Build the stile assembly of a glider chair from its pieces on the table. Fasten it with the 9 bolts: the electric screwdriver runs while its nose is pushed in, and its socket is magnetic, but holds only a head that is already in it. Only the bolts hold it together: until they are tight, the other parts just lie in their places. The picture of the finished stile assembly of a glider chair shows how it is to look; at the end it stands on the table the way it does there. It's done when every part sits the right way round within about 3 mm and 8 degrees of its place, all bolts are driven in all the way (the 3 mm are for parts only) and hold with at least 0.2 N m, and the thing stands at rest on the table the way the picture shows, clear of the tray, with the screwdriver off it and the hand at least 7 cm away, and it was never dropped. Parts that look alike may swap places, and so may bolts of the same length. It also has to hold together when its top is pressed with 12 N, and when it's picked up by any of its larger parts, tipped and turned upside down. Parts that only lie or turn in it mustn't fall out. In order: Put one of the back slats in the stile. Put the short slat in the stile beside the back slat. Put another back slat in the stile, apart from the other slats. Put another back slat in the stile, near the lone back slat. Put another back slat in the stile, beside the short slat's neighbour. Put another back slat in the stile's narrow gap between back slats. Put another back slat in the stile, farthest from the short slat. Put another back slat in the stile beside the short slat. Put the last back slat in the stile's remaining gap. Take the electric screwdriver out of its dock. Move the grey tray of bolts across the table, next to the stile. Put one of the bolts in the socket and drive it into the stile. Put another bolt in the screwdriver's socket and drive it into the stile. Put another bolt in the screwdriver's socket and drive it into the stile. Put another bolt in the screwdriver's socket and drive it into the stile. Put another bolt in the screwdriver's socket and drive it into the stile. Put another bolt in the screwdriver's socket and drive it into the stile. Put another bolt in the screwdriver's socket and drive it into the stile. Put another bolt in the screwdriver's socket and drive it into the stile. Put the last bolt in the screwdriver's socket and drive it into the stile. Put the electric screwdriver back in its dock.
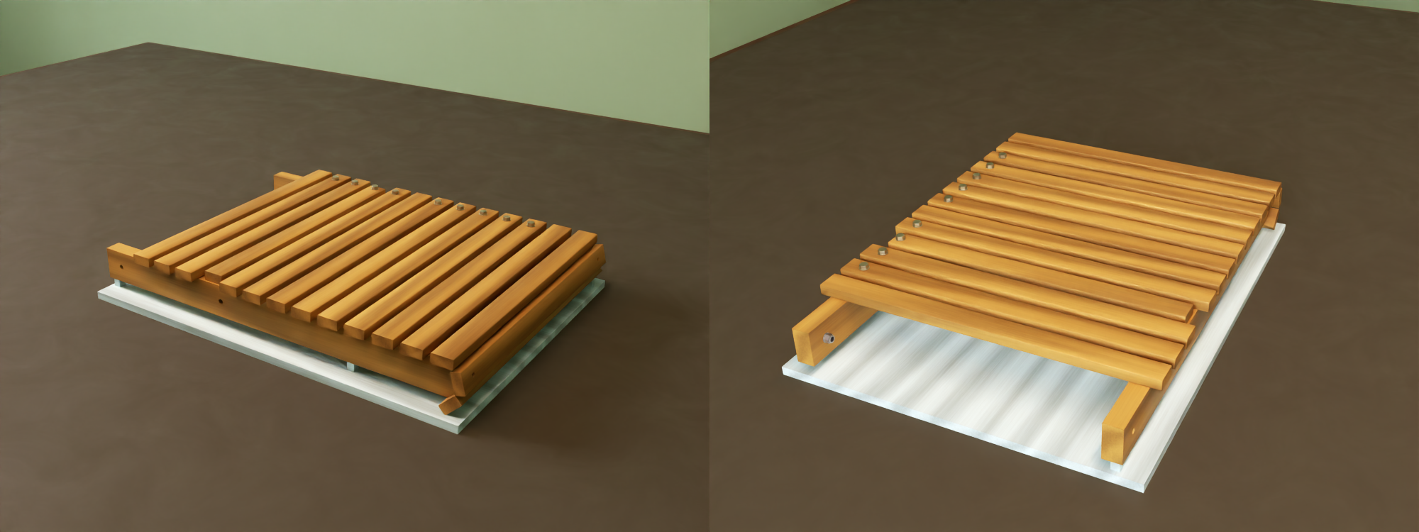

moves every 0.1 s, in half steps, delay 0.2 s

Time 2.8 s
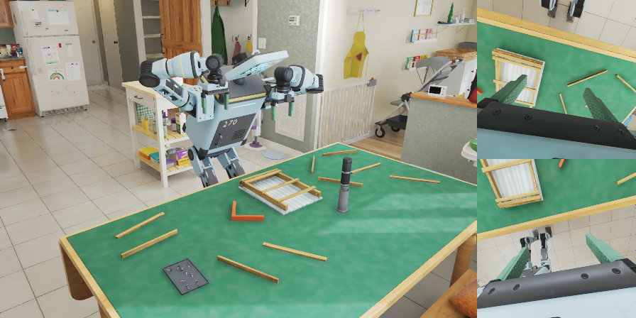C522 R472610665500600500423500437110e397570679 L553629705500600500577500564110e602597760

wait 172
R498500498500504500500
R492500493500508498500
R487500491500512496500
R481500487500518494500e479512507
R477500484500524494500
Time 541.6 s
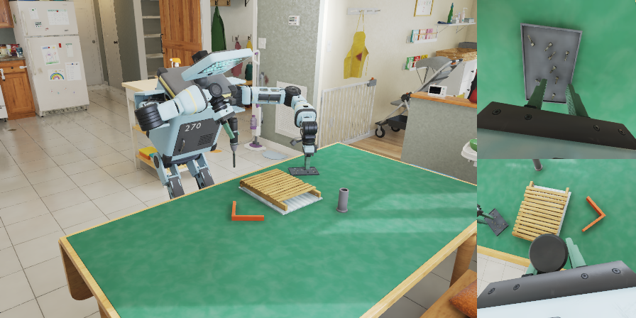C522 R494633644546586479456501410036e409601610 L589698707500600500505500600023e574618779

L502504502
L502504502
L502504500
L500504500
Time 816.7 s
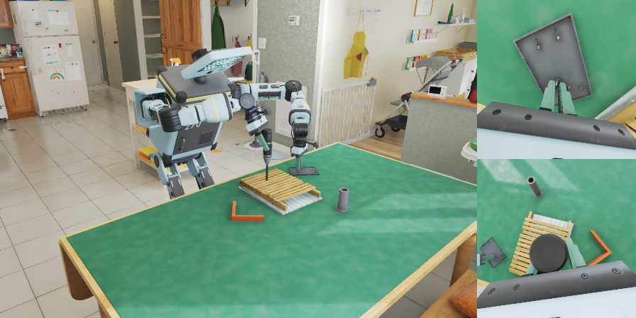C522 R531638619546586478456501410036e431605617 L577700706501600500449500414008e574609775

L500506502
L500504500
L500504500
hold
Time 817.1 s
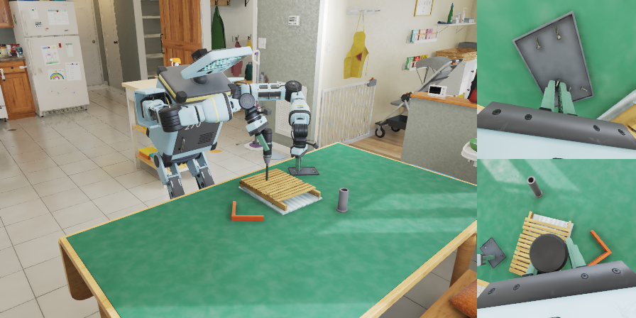C522 R531638619546586478456501410036e431605617 L577701706501600500449500414008e574610774

L500504500
L500504500
L500500500
hold
hold
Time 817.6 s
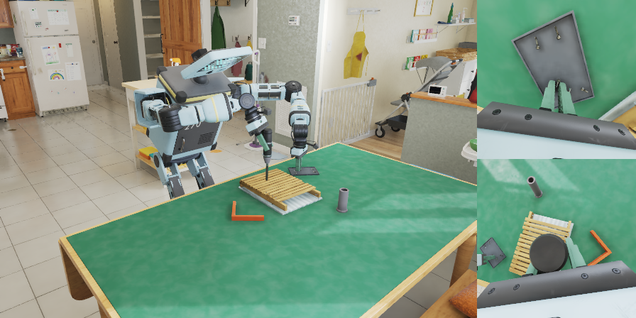C522 R531638619546586478456501410036e431605617 L577701706501600500449500414008e574610774

hold
hold
hold
L500500500500500500492
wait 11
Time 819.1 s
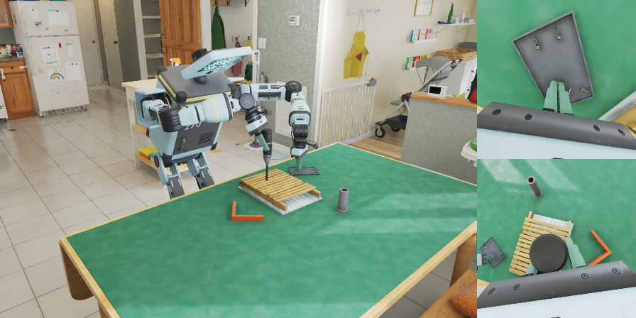C522 R531638619546586478456501410036e431605617 L577701706501600500449500414002e575610774

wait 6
L500494500
L500488502
L498474500500502500500
L494462496500504500500
L487450485500514502500
L480446472498528504500
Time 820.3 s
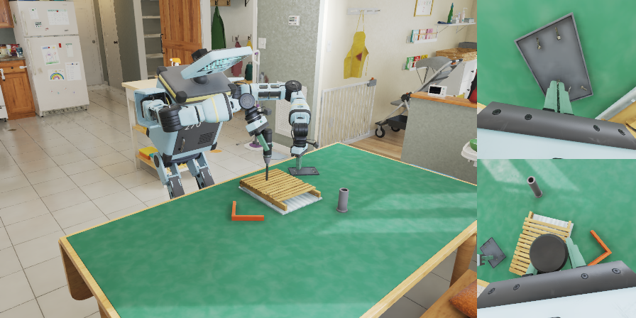C522 R531638619546586478456501410036e431605617 L577699706501600500448500414002e574609775

L467446457496544504500
R498496500 L456446443496556504500
R496494500 L449446434496564504500e498474450
R492492499 L447446430494568504500
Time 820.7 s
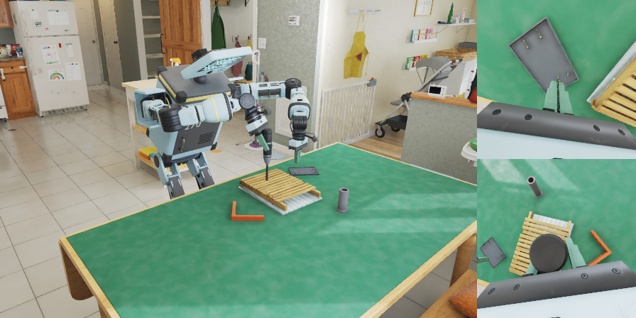C522 R531638619546586478456501410036e431605617 L572686699498600497428497430002e574605771

R488488497 L445446428490568505500
R484488497 L443452428490568505500
R482480497 L441456424483570507500e490488445
R480478497e484494493 L435466423479570509500
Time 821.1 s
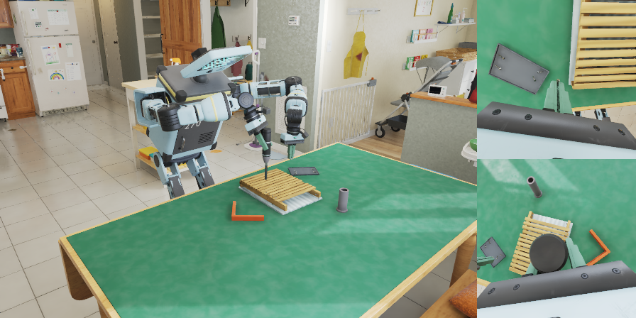C522 R529637618546586478456501410036e428603616 L560674683493600494404492474002e573601759

R478474496 L434474421475568512500e492508451
R472478498 L434484421471570514500
R470458496 L436476413463568511500
R466468494 L434488415461564511500
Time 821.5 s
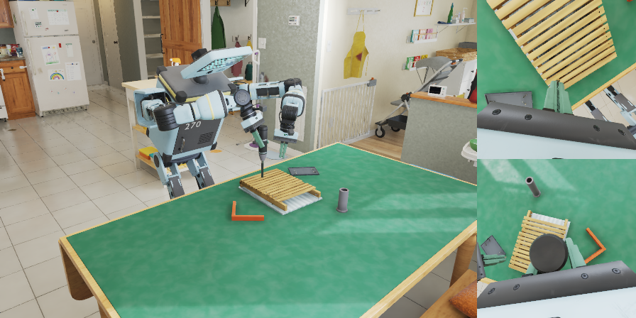C522 R524633617546586478456501410036e425602615 L547668666481597485405485527002e571602748

R468470494 L432494417459554517500
R468470494 L432502417456544525500e489556463
R470470496 L432510417453530533500
R472472496 L430516415451518543500
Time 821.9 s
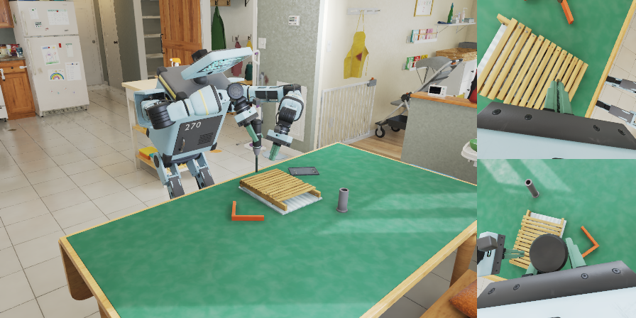C522 R518626616547586478456501410036e419600613 L532665648461587471428491569002e569611738

R478476498 L432520417452508551500
R480480497 L436522419454504555500
R484482497 L441518428456502551500
R486486497 L449516436460500547500
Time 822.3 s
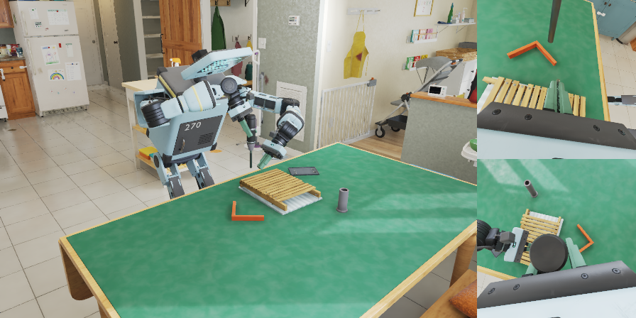C522 R513621615547586478456501410036e415598612 L519668632436561454439496579002e565628733

R490488499 L461512451469500536500
R494490500 L476512470480498523500
L489506485489498511500
R498496502 L496504496496500506500
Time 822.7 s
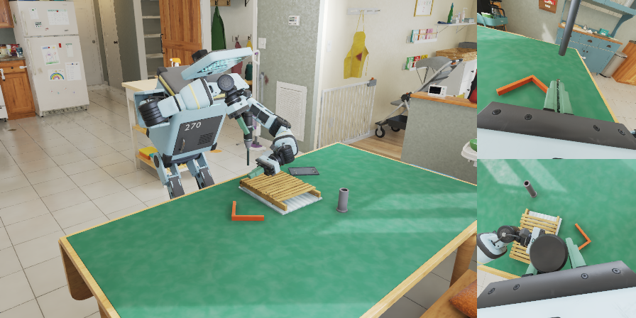C522 R510618615547586478456501410036e413597612 L508671617420520443442500581002e550653725

hold
hold
R500498500
hold
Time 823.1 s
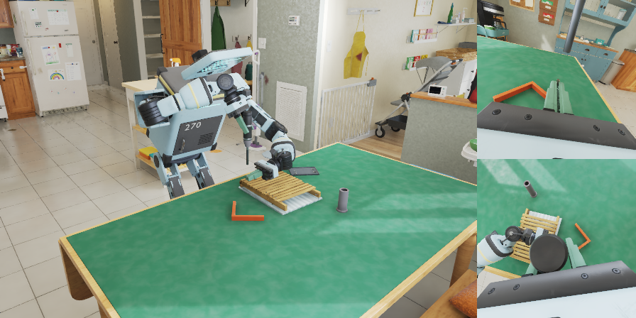C522 R509618615546586478456501410036e413597612 L507672616420515442441500581002e548655724

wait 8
R500504500
R500514502
R500524502
R498528502
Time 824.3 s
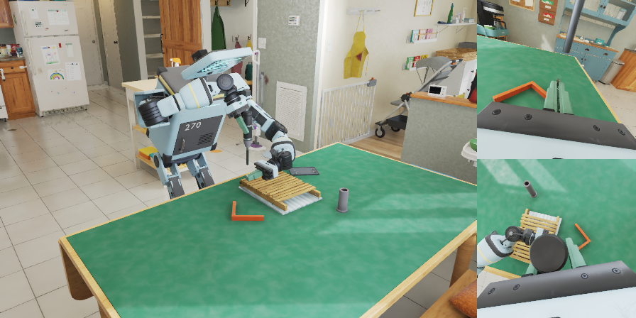C522 R509618615547586478456501410036e413597611 L507672616420515442441500581002e548655724

R498524500
R498514500
R500504500
hold
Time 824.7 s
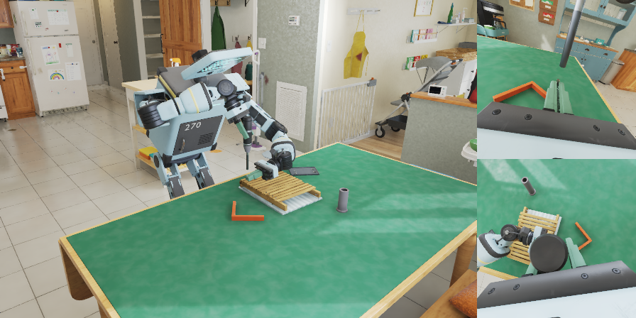C522 R509625615546586478456501410036e412600611 L507672616420515442441500581002e548655724

hold
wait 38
R498500502
R494508500
R494512498
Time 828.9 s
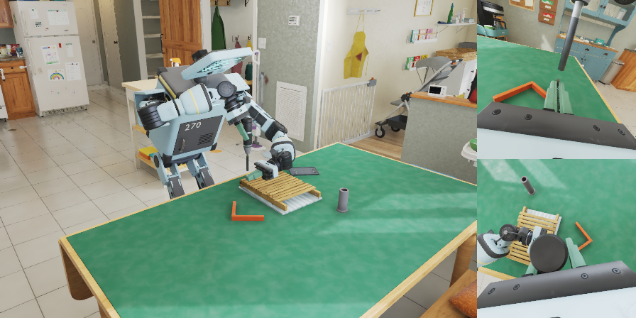C522 R509625615546586478456501410036e412601611 L507672616420515442441500581002e548655724

R496508500
R498504502
R500504500
R500504500
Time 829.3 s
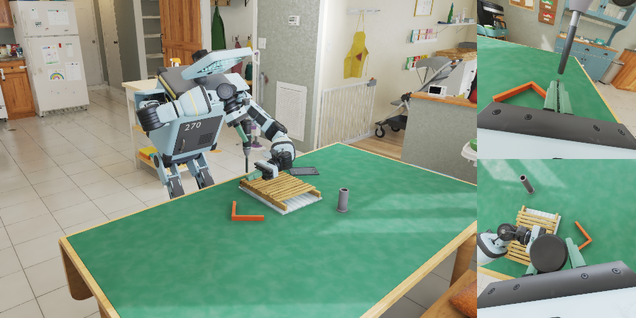C522 R509627614547586478456501410036e411602610 L507672616420515442441500581002e548655724

L500498500
hold
R502498502
hold
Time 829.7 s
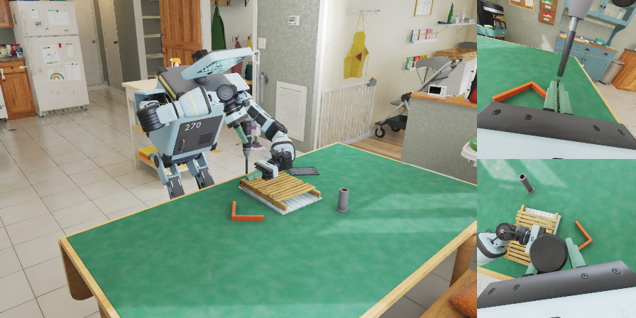C522 R509628614546586478456501410036e411602610 L507672616420515442441500581002e548654724

R502500502
R502500502
R504500502
hold
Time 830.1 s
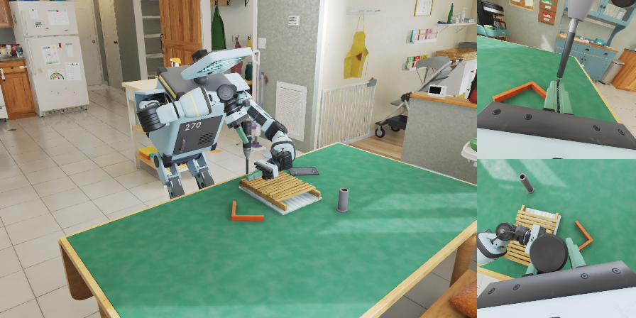C522 R509629615546586478456501410036e411602610 L507671616420515442441500581002e548654724

R500498500
R498498498
R496500498
R496500500
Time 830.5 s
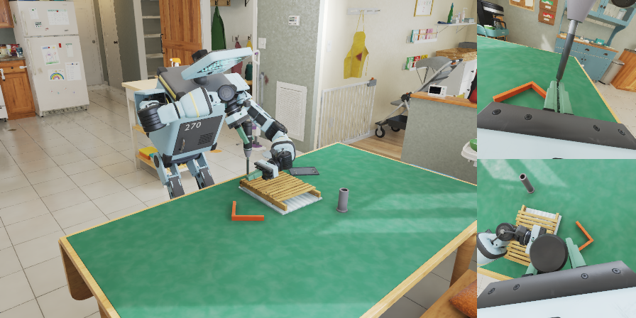C522 R510629615546586478456501410036e412602610 L507672616420515442441500581002e548654724

R496498500
R496498502
hold
R500500504
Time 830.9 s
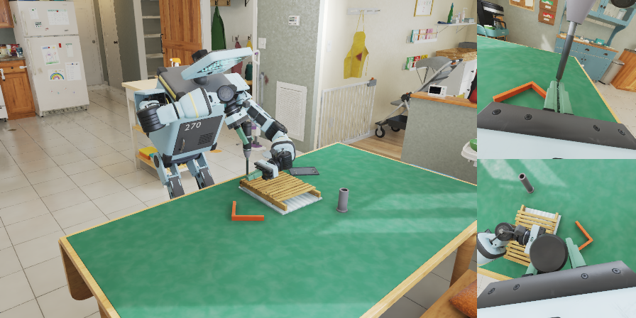C522 R509629614546586478456501410036e411603610 L507672616420515442441500581002e548654724

hold
R502500502
R504498502
hold
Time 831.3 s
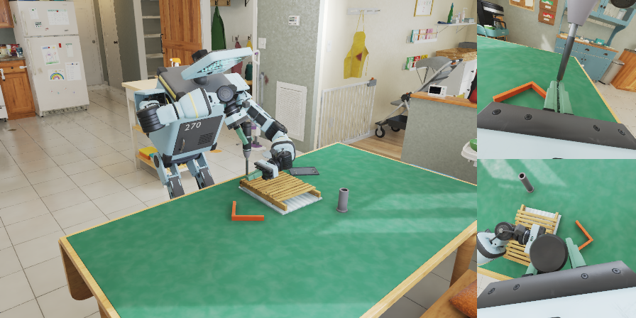C522 R509630615546586478456501410036e411603610 L507672616420515442441500581002e548654724

R500500500
R496500498
hold
hold
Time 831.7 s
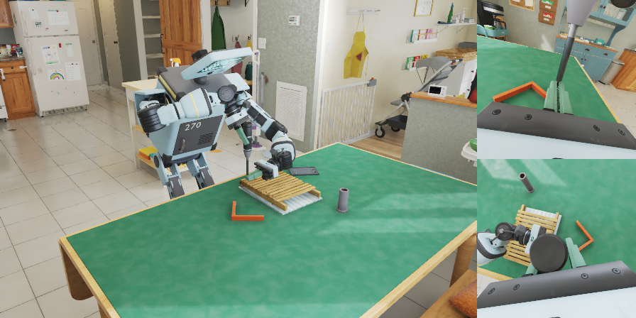C522 R509630615546586478456501410036e411603610 L507672616420515442441500581002e548654724

R500498502
hold
hold
R500498500
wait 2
R500498502e510534501
hold
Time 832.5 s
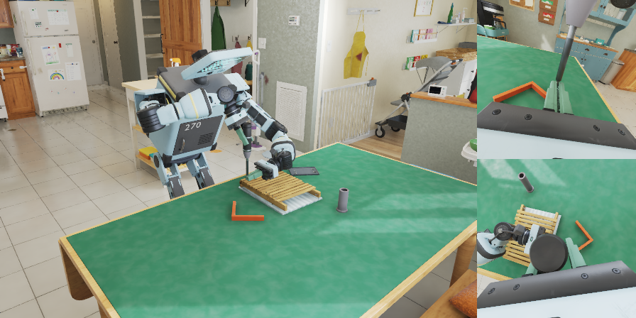C522 R509630615546586478456501410036e411603610 L507672616420515442441500581002e548654724

R498502498
R494504498
hold
R498498500
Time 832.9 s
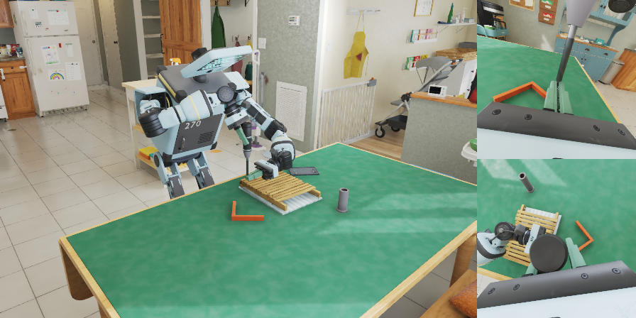C522 R509631615546586479456501410036e412608610 L507672616420515442441500581002e547653724

R502498500
R502500502
R502500502
R502500502
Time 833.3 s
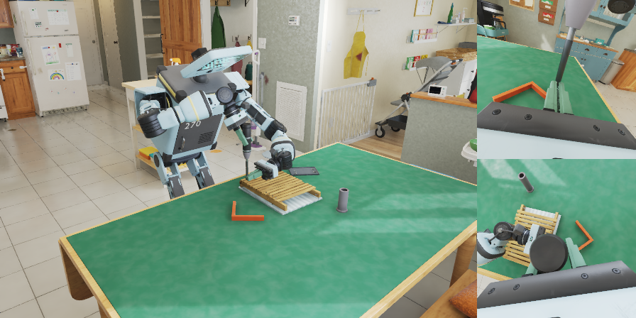C522 R509631614547586479456502410036e412608610 L507672616420515442441500581002e547653724

R504498502
R504500502
hold
R500500500
